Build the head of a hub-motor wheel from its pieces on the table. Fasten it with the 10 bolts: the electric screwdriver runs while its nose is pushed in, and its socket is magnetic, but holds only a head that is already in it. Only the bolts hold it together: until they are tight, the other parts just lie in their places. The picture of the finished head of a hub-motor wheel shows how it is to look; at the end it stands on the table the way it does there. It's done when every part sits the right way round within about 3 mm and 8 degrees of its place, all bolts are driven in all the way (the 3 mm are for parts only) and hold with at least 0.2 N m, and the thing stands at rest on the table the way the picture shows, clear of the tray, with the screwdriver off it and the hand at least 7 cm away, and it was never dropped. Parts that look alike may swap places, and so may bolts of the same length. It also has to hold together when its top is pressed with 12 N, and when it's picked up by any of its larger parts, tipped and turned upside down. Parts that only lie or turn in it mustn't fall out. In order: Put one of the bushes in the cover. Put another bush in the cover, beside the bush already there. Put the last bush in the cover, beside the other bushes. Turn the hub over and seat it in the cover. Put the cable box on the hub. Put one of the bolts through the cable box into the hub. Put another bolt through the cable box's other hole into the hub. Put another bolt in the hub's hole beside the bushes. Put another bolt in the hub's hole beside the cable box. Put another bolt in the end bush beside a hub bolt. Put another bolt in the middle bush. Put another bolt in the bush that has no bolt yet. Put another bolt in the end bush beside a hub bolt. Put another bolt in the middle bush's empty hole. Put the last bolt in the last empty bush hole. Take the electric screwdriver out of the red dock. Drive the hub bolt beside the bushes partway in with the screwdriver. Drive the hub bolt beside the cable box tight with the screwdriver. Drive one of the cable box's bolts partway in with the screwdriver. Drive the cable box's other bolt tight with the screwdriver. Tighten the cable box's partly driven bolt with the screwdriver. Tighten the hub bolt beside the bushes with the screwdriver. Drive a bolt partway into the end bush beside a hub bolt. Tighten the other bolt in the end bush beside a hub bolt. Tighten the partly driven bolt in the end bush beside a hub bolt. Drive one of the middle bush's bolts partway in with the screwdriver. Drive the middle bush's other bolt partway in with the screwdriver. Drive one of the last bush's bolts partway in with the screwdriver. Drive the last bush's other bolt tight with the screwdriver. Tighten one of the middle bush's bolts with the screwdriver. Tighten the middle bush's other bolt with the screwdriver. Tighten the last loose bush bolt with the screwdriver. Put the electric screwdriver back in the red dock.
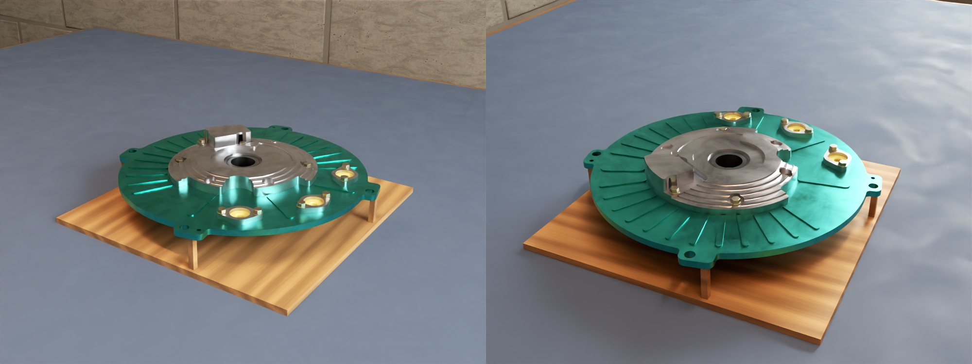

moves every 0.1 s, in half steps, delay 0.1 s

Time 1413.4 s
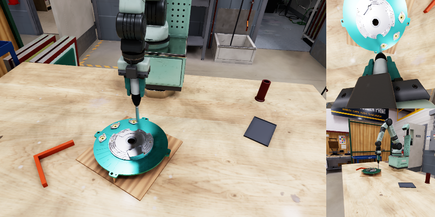C538 R479601400500600501401500513035e484470437

hold
hold
hold
hold
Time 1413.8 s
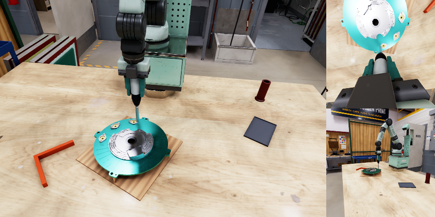C538 R479601400500600501401500513035e484470437

hold
hold
hold
hold
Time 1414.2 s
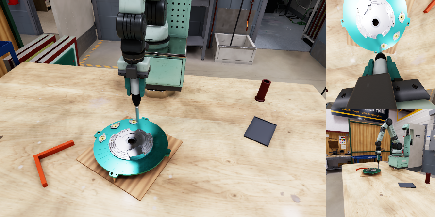C538 R479601400500600501401500513035e484470437

hold
hold
hold
hold
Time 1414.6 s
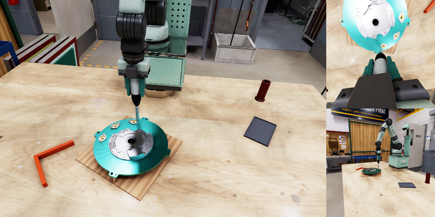C538 R479601400500600501401500513035e484470437

hold
hold
hold
hold
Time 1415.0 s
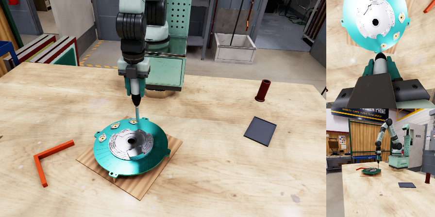C538 R479601400500600501401500513035e484470437

hold
hold
hold
hold
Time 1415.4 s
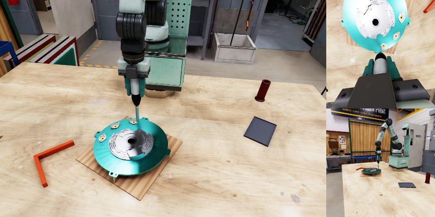C538 R479601400500600501401500513035e484470437

hold
hold
hold
hold
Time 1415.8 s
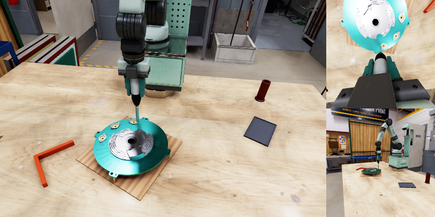C538 R479601400500600501401500513035e484470437

hold
hold
hold
hold
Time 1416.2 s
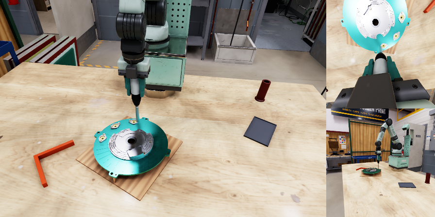C538 R479601400500600501401500513035e484470437

hold
hold
hold
hold
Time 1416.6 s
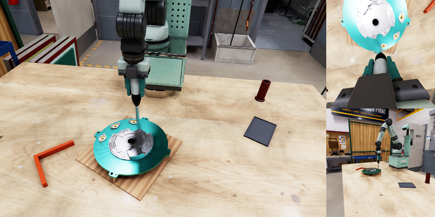C538 R479601400500600501401500513035e484470437

hold
hold
hold
hold
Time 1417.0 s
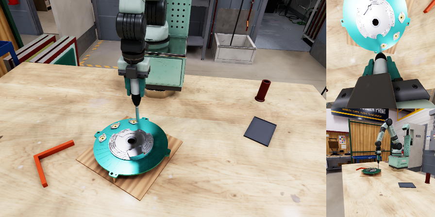C538 R479601400500600501401500513035e484470437

hold
hold
hold
hold
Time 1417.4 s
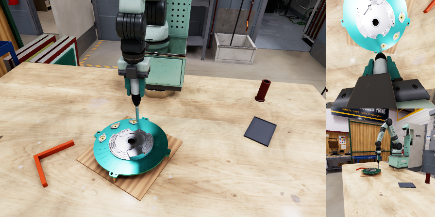C538 R479601400500600501401500513035e484470437

hold
hold
hold
hold
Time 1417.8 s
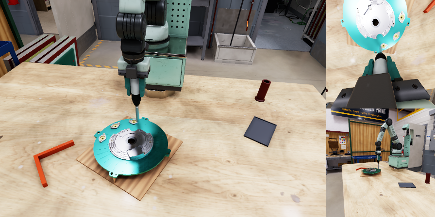C538 R479601400500600501401500513035e484470437

hold
hold
hold
hold
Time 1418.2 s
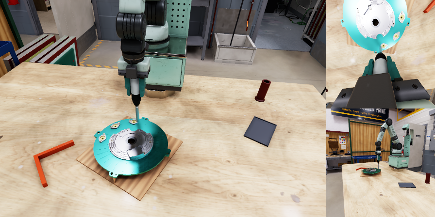C538 R479601400500600501401500513035e484470437

hold
hold
hold
hold
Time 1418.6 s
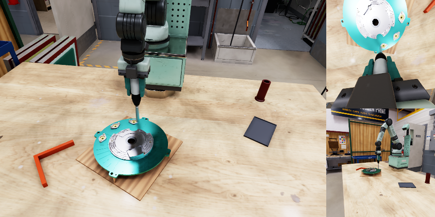C538 R479601400500600501401500513035e484470437

hold
hold
hold
hold
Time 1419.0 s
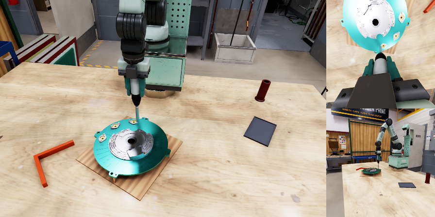C538 R479601400500600501401500513035e484470437

hold
hold
hold
hold
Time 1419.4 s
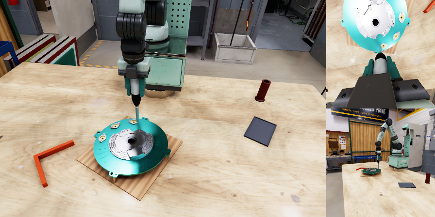C538 R479601400500600501401500513035e484470437

hold
hold
hold
hold
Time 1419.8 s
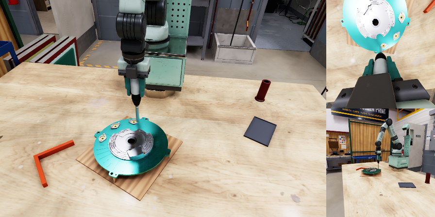C538 R479601400500600501401500513035e484470437

hold
hold
hold
hold
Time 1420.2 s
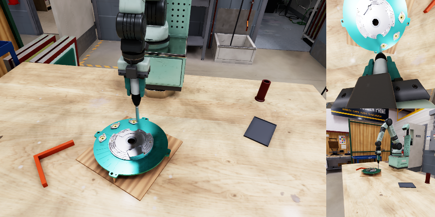C538 R479601400500600501401500513035e484470437

hold
hold
hold
hold
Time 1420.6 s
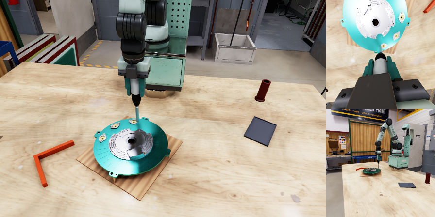C538 R479601400500600501401500513035e484470437

hold
hold
hold
hold
